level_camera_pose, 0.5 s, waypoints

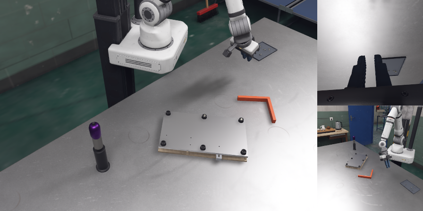R 387 782 1085, 37 87 33, -65 -1 76, 13. Base. Camera 1651, 0 71 71, 100 0 0
R597696521537587533435499576013 B500500500

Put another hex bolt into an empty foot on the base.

R622708556564556552437500578013
